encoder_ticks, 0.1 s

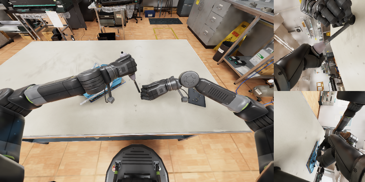R joints 67 49 -65 115 112 -46 -111, 445 -27 846, 53 61 -59, -74 68 4, 0, tips 18 40 106, 19 52 108, 7 44 64, -10 42 57, -22 41 52. L joints 80 45 -73 129 17 -48 -1, 539 41 954, 91 -3 -41, -7 97 -21, 0, tips 36 -62 104, 20 -35 72, 5 -34 71, -9 -29 67, -21 -28 66. Torso joints 180. Base. Camera 157 1 1251, 59 1 -81, 1 -100 0
2809,2607,1312,3351,3320,1519,787,0,18,40,106,19,52,108,7,44,64,-10,42,57,-22,41,52,2953,2560,1220,3511,2240,1507,2036,0,36,-62,104,20,-35,72,5,-34,71,-9,-29,67,-21,-28,66,180,0,0,2048

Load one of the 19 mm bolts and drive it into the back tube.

2794,2580,1295,3343,3302,1500,745,0,18,42,104,20,49,106,7,44,65,-11,42,58,-21,41,53,2947,2558,1217,3511,2238,1510,2034,0,34,-65,102,21,-45,55,5,-44,54,-11,-43,54,-22,-40,47,180,0,0,2048
